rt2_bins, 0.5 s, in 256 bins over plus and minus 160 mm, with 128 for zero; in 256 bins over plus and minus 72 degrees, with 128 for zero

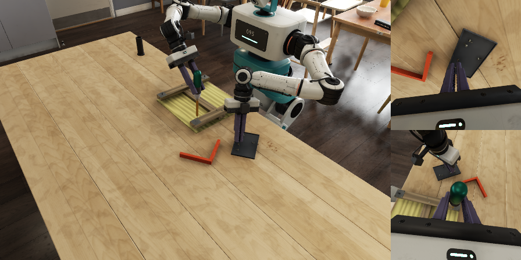R 530 100 199, -7 62 -78, 99 11 0, 32. L 475 299 43, 22 23 -95, -90 43 -10, 6. Base. Camera 1138 889 839, -46 -61 -65, -80 60 -1

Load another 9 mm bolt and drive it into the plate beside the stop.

0 128 128 128 128 128 128 255 131 137 125 141 130 126 239 128 128 128
